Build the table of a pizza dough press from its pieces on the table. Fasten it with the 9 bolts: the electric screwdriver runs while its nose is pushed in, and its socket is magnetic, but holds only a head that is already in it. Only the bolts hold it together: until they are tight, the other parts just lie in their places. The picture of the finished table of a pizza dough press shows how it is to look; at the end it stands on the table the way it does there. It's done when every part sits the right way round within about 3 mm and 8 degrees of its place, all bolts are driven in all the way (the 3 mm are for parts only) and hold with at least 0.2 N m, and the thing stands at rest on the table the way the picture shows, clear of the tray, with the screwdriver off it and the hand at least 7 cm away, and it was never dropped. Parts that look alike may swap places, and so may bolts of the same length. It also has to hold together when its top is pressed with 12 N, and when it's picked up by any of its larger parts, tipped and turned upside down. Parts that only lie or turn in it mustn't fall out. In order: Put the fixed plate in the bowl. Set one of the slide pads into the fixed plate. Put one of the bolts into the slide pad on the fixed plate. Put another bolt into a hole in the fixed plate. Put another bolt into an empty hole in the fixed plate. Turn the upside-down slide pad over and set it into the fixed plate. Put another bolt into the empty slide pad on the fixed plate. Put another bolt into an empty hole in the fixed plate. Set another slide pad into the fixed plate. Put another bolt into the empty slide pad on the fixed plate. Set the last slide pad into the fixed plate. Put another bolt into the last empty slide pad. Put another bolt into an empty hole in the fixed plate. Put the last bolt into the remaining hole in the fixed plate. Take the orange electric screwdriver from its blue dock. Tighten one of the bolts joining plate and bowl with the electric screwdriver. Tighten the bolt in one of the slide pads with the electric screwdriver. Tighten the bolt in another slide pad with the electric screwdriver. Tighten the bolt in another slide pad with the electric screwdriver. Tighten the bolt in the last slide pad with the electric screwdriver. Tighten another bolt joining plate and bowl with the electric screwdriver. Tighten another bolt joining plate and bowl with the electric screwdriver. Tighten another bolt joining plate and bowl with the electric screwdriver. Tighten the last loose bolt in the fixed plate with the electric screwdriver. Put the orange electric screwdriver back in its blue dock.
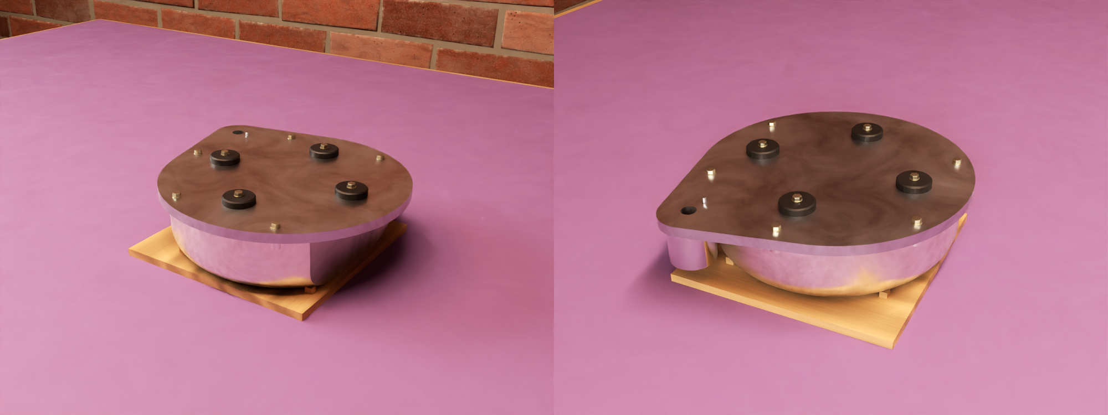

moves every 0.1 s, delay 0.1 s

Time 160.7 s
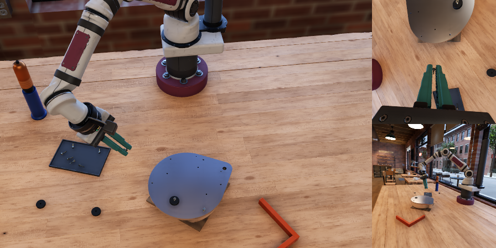C551 R468716401551585512454539420007

R552500482489494480500
R552500483488495480500
R551499484487496481500
R551501485485497481500
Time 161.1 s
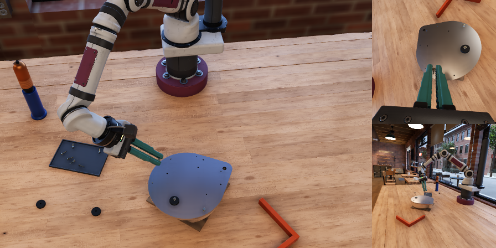C551 R489716394571570505472535411007

R553503485483498481500
R553503487482499481500
R550504489481501482500
R545507491481502484500
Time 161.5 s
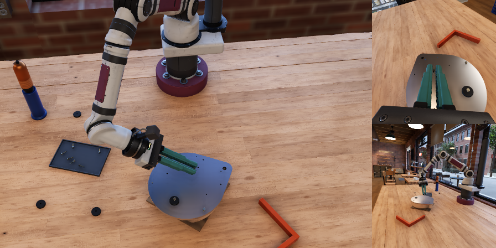C551 R510717388587549491481518403007

R539512492482503486500
R526512494487502490500
R514510497492502494500
R505506499
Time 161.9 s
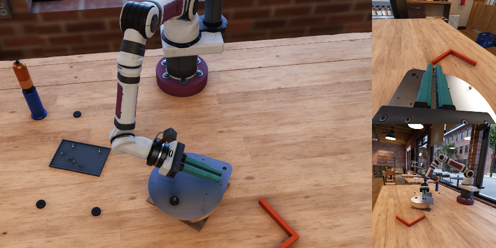C551 R522722386592533481479502402007

hold
hold
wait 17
R500501500
R500503499
